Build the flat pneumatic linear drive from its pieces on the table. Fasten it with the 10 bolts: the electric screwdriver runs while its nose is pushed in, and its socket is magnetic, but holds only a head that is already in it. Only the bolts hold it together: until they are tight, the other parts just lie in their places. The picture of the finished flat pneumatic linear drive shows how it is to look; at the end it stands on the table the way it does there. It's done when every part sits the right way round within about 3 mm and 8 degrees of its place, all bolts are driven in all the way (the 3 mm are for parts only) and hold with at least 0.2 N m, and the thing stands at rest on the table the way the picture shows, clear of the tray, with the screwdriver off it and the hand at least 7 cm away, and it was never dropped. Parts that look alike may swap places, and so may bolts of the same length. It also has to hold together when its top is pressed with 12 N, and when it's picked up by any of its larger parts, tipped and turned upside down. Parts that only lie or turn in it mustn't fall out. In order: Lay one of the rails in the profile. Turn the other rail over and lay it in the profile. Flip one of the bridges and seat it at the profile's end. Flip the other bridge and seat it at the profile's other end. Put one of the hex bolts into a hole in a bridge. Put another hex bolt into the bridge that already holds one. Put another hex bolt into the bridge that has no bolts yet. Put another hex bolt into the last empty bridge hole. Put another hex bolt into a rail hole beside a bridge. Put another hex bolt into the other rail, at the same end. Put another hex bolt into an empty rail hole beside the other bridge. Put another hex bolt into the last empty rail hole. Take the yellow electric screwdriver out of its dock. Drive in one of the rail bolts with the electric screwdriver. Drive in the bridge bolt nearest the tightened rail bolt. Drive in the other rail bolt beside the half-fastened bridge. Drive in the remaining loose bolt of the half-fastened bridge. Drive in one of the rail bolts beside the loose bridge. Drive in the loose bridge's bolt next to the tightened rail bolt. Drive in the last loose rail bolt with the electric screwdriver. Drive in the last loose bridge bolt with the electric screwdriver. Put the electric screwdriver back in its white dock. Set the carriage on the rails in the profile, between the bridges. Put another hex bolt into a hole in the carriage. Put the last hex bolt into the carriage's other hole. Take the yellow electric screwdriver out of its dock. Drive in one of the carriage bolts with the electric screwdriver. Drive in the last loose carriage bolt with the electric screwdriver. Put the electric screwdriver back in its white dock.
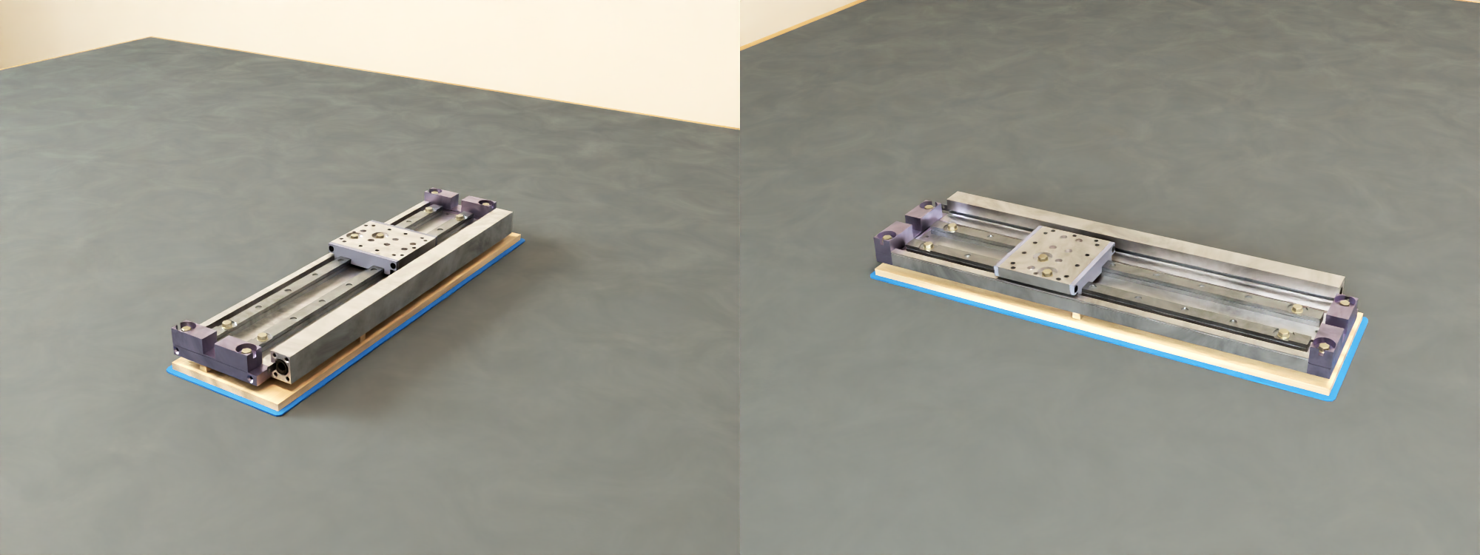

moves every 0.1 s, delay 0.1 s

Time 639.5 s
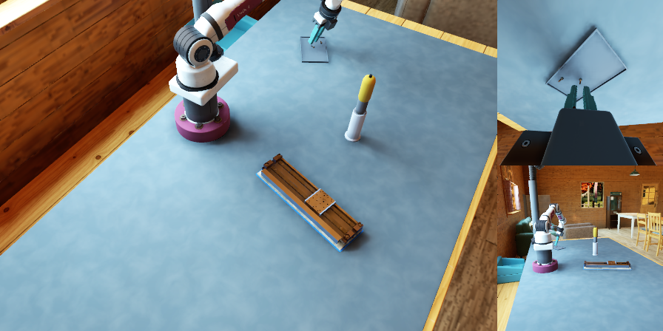C552 R559729571476593528420497440011

R501497498524500517500
R501498498523500517500
R502499498522500516500
R502502498518501513500
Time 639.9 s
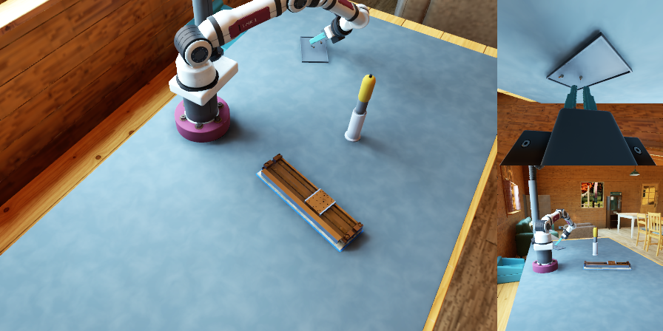C552 R559728570455570555421498439011

R501504498513501510500
R500505499508500506500
R500505500504500503500
hold
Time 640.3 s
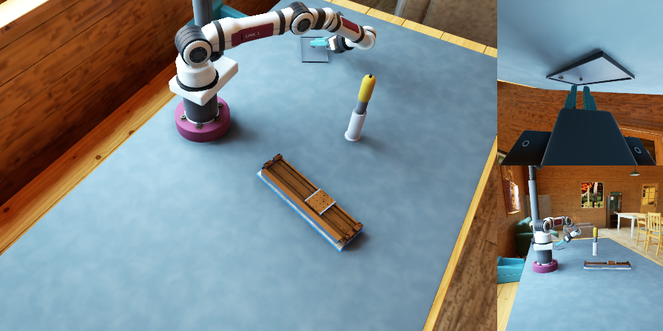C552 R560729570448554566421499439011

hold
hold
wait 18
R500501500
R499503501
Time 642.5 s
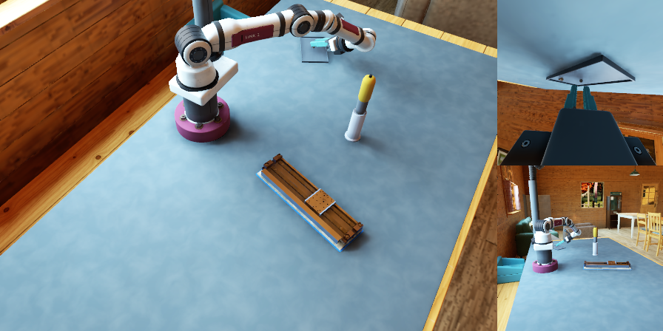C552 R560730570448554566421499439011

R498505501
R499506501
R500506501
R500505500
